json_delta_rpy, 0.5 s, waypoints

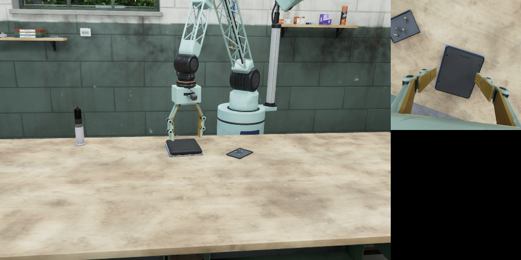R 372 -464 74, -2 1 -100, 5 -100 -1, 128. Base. Camera 1873 -915 580, -91 30 -29, 31 95 2

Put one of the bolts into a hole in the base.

{"arm": {"position": {"x": 30.7, "y": 40.5, "z": 24.4}, "rotation": {"roll": 7.3, "pitch": 1.9, "yaw": 32.8}, "grip": 0.50}}
